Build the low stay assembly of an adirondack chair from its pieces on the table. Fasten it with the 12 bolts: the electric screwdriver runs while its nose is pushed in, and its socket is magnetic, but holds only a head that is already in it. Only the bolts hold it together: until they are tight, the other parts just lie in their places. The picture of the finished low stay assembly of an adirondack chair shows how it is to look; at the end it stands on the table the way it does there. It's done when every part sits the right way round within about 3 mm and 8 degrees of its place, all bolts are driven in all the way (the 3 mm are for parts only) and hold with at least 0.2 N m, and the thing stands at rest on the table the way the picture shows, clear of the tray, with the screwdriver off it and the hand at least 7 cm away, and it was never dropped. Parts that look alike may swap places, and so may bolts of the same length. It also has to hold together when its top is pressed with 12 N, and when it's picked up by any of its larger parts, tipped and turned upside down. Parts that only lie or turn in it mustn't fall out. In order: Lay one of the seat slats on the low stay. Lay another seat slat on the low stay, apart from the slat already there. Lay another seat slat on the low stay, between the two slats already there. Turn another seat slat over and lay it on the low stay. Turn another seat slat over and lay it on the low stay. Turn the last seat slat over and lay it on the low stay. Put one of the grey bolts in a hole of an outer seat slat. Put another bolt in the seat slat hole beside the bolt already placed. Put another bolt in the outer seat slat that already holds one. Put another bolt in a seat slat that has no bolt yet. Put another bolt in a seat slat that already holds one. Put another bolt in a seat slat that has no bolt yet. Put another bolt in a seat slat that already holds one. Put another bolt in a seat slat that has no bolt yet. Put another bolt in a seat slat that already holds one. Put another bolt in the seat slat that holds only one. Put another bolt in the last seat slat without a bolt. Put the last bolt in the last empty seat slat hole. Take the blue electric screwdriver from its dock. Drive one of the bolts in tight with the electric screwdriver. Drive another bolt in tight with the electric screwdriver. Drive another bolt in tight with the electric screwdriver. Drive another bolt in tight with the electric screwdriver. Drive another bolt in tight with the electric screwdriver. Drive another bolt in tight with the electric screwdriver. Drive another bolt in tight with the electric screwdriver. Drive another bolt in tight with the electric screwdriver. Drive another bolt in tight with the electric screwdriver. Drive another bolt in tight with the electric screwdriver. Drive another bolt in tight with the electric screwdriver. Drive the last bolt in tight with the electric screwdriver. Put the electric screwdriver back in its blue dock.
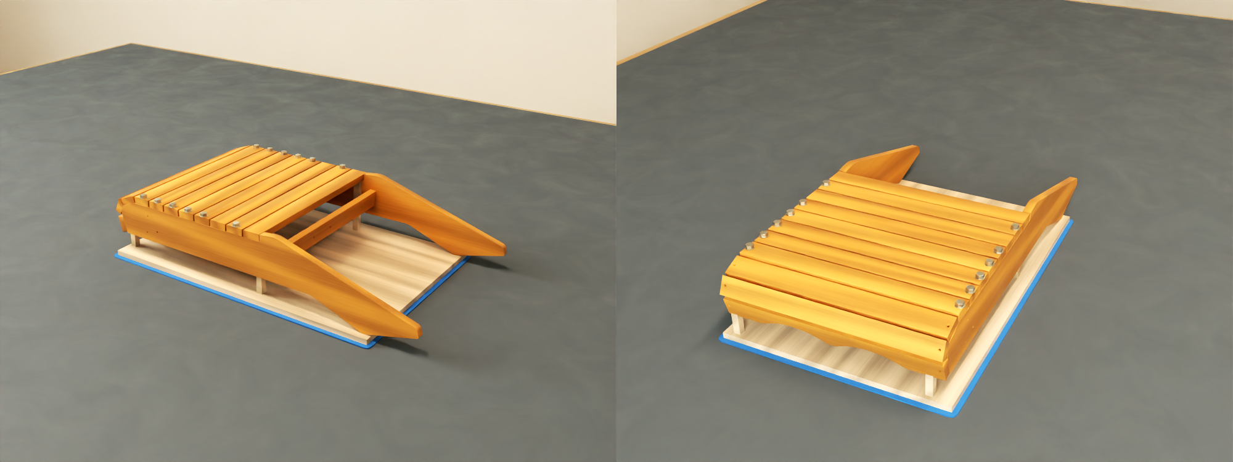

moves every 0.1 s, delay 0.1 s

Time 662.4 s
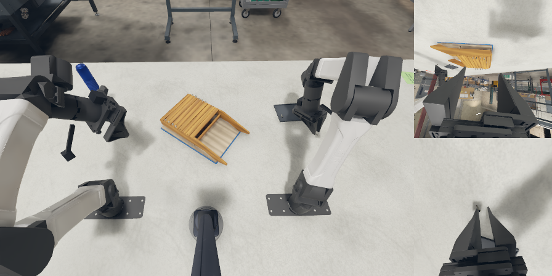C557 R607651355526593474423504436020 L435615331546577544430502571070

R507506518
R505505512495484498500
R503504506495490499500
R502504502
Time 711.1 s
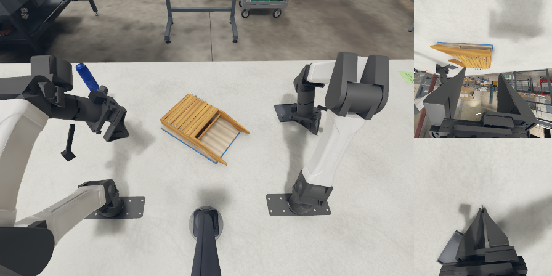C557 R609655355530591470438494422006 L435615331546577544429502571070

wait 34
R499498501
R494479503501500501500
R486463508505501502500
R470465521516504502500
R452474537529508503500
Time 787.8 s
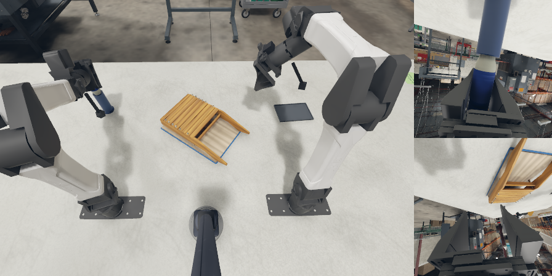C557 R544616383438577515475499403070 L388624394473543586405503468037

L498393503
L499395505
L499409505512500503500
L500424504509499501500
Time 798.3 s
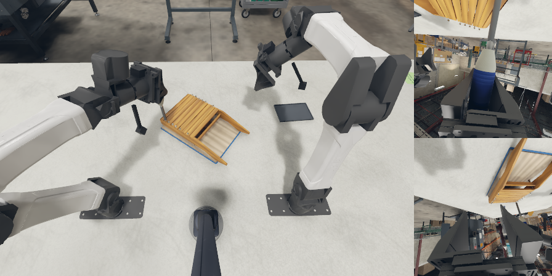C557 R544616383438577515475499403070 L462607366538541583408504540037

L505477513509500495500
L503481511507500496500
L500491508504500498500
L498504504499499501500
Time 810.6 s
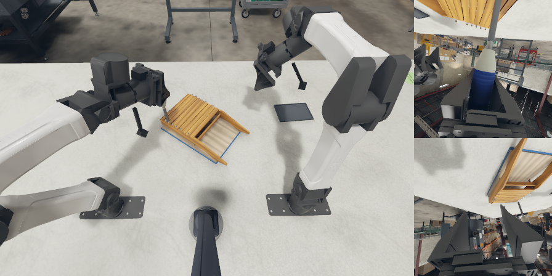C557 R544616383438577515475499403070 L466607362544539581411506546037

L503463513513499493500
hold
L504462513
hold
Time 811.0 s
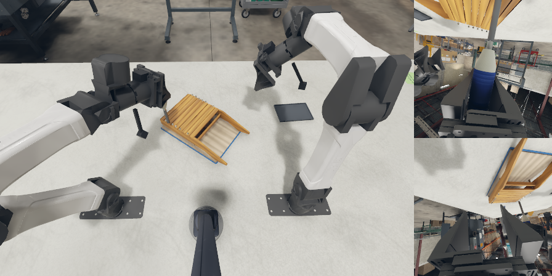C557 R544616383438577515475499403070 L465607362544539581411506545037

hold
hold
hold
L505462513514500494500
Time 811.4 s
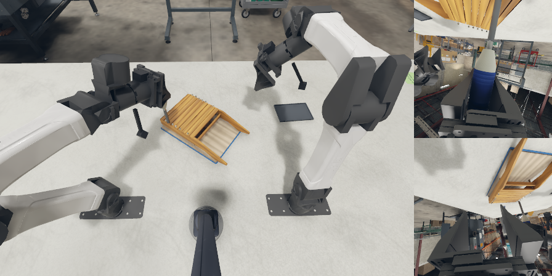C557 R544616383438577515475499403070 L465607362544539581411506545037

L506456515517500494500
L506452518520501495500
L506456516518501495500
L505462513514500494500
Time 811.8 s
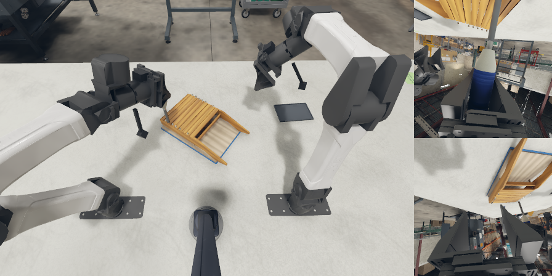C557 R544616383438577515475499403070 L465606362544538581411505546037

L504465511
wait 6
L504468509510499494500
L503473507508499494500
L503474506507499494500
L504470508509499494500
L505466510511500494500
hold
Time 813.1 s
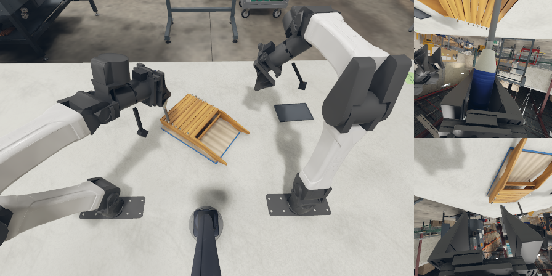C557 R544616383438577515475499403070 L465606362544538581411505546037

L505464511
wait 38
L505466511
L505470512511500495500
L505474513510500495500
L505475513509500495500
L505476513
L504475513509500495500
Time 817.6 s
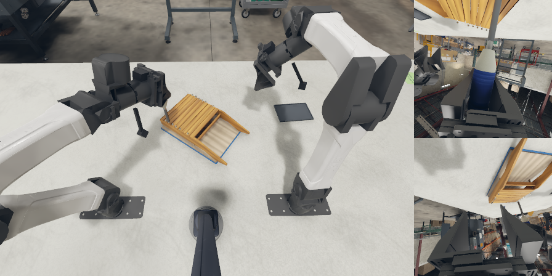C557 R544616383438577515475499403070 L465607363544539581411505546037

hold
L504473512510500495500
L505475511509500495500
L504484508506500497500
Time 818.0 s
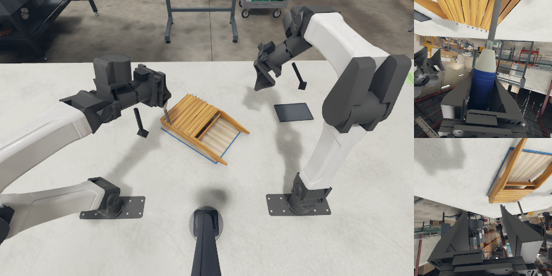C557 R544616383438577515475499403070 L466607363544540581411505546037

L502495505502500499500
L500509499497500501500
L498523494492500503500
L496537489487500505500
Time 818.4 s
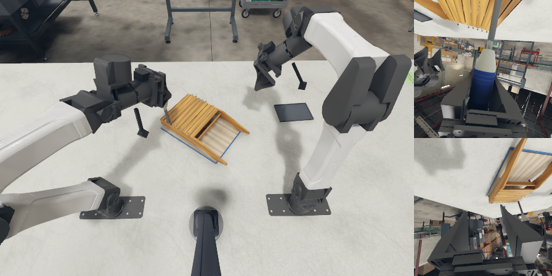C557 R544616383438577515475499403070 L466608363544540580411505546037

L494548485482499507500
L492554483480499508500
L491557481479499509500
L490556480479499509500
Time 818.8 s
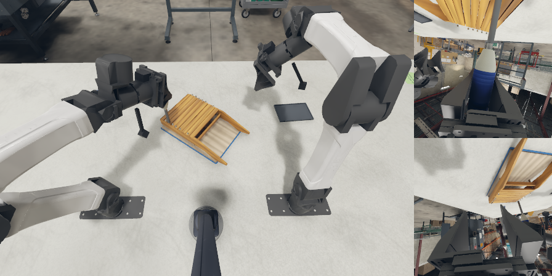C557 R544615383438577515475499403070 L466609363544542580412505546037

L489555480479498509500
hold
L488553479
L488553480
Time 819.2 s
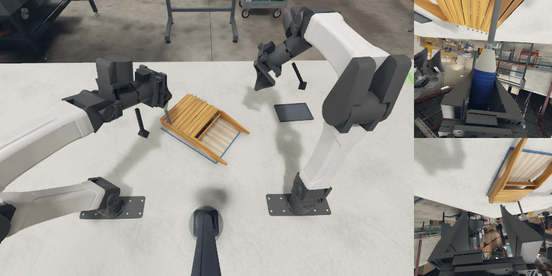C557 R544615383438577515475499403070 L466610363544542579411505546037

L488554480479498509500
hold
L488554480
hold
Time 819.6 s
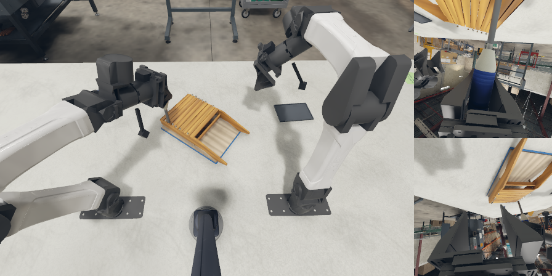C557 R544615383438577515475499403070 L466610363543543579411505546037

L487553479
hold
L488553479
hold
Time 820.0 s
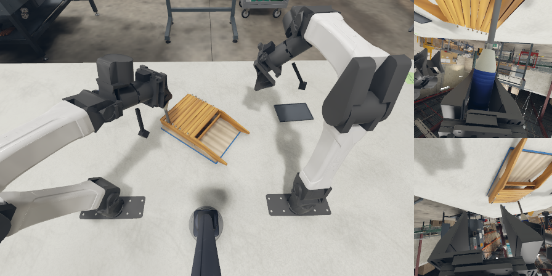C557 R544615383438577515475499403070 L466610363543543579411505546037

hold
L487554479
L487554480
hold
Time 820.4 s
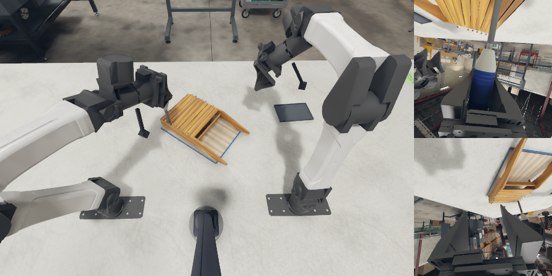C557 R544615383438577515475499403070 L466610363543543579411505546037

L488555479
L488554479
hold
hold
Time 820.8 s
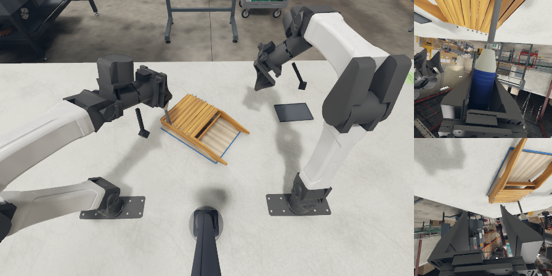C557 R544615383438577515475499403070 L466610363543543579411505546037

L488555479
hold
hold
L488555479
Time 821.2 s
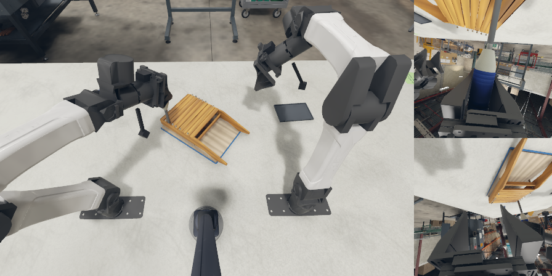C557 R544615383438577515475499403070 L466610363543543579411505546037

L488556479479499510500
hold
L488555479
hold
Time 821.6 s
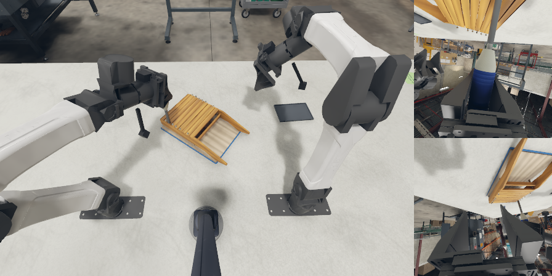C557 R544615383438577515475499403070 L466611363543544579411505546037

hold
hold
hold
hold
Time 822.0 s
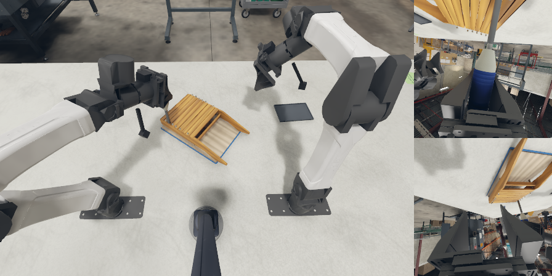C557 R544615383438577515475499403070 L466611364543544579411505546037

L488554478
hold
hold
hold
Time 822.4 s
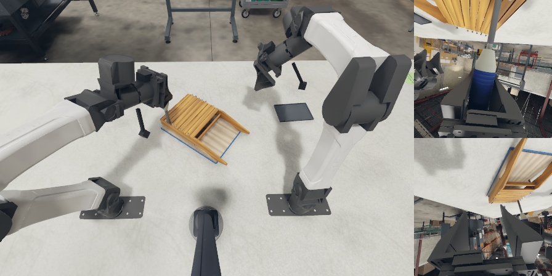C557 R544615383438577515475499403070 L466611364543544579411505546037

hold
hold
L488554478
hold
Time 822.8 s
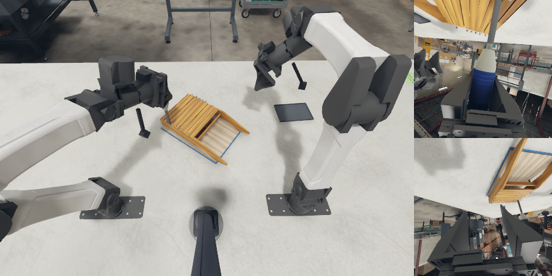C557 R544615383438577515475499403070 L466611364542544579411506545037

hold
hold
hold
hold
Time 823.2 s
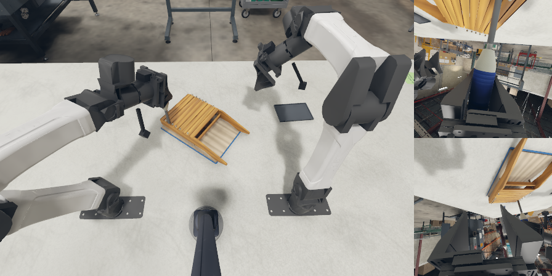C557 R544615383438577515475499403070 L466611364542544579411506545037

hold
hold
L489549480482500509500
L493523490491500504500
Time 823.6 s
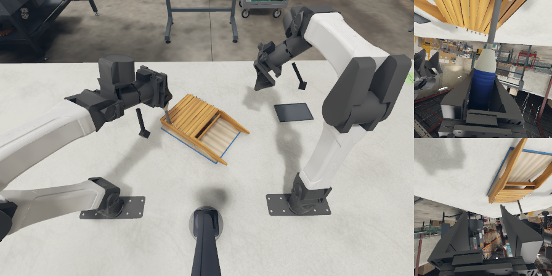C557 R544615383438577515475499403070 L466611364542544579411506545037

L498494500501500500500
L500477506507499496500
L501464509512499494500
L502464511512499494500
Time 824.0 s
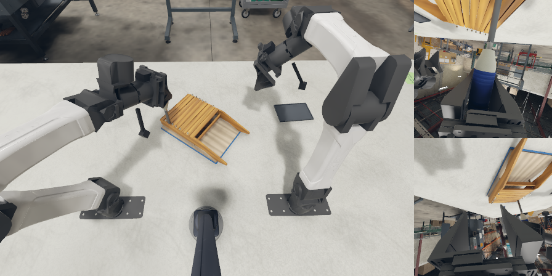C557 R544615383438577515475499403070 L466609363543542580411506544037

L502463511512500494500
L503446512518500491500
L504428513524500488500
L503422512526500487500
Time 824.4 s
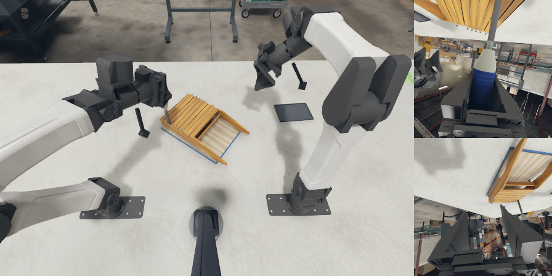C557 R544615383438577515475499403070 L465609364543541580411507544037

L503423509
L501434505521500490500
L500450502516500493500
L500464503511500495500
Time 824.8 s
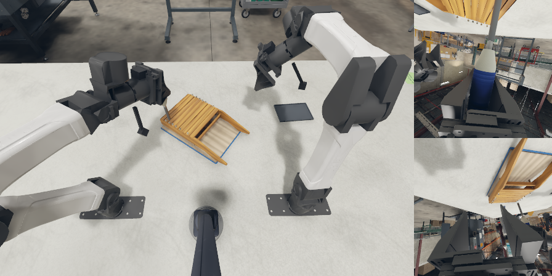C557 R544615383438577515475499403070 L465603363544535583411507545037

L502470505510500497500
L502471506
hold
hold
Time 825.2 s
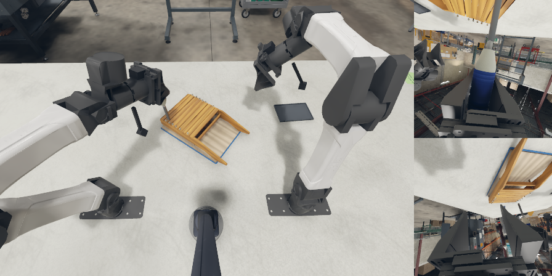C557 R544615383438577515475499403070 L465603362544535582411507545037

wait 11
L503468508
L509469506510503497500
L516472504509506499500
L519476502508507499500
L521480500507508498500
L518478502507506497500
L512473505509503495500
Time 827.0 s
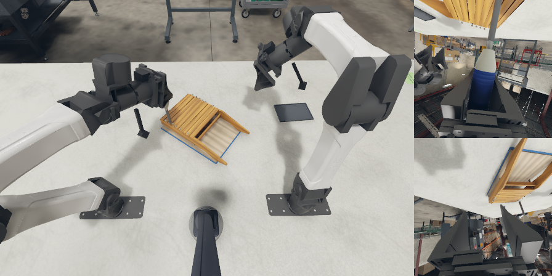C557 R544615383438577515475499403070 L468606360547539579413506549037

L509468509511501494500
L506463511512500493500
L506462511
hold
L506462511513500493500
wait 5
L507462511
L511459510514503491500
L515457509515505490500
L513459509514504491500
L509463509512502493500
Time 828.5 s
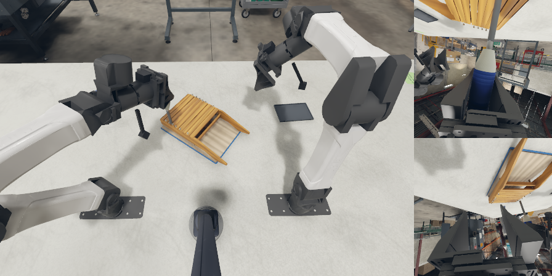C557 R544615383438577515475499403070 L469606360548538579414506550037

L506466509
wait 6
L506468508510500494500
L505472506507499493500
L504474505506499493500
L505470507509499493500
L505466510511500493500
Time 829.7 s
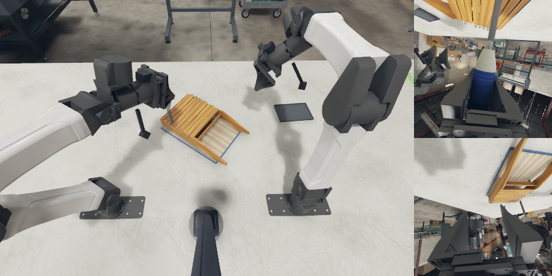C557 R544615383438577515475499403070 L469606360549539578414507550037

L506464510
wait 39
L506466511
L506470512511500494500
L507473512510500495500
L507474513509500495500
L507475513
L506474513
L506473512
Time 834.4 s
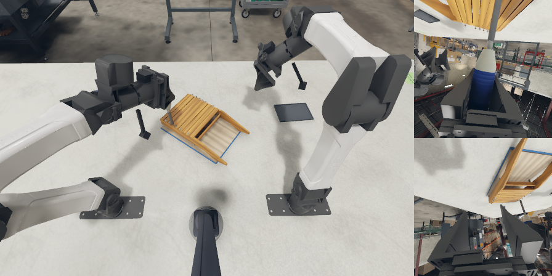C557 R544615383438577515475499403070 L469607361548539578414507550037

L507474511
L506477510508500495500
L505487507505500497500
L502499504500500499500
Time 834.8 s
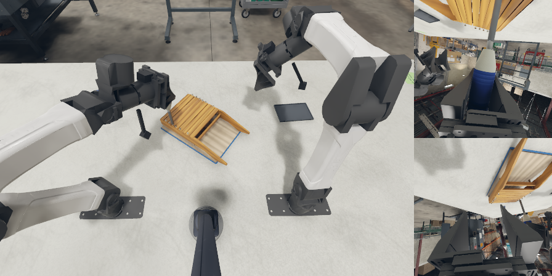C557 R544615383438577515475499403070 L469607361549539578414507550037

L500515500495500502500
L496530494489500505500
L493543488484500507500
L491552483481500509500
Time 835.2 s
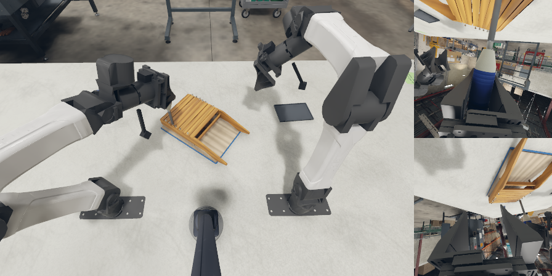C557 R544615383438577515475499403070 L469608361548540578414507550037

L489556480479500510500
L488558478478499510500
L488558478478499510500
hold
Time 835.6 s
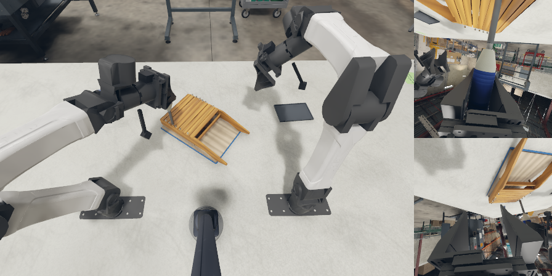C557 R544615383438577515475499403070 L470609361548542577414507550037

hold
hold
L489554479
L489554480
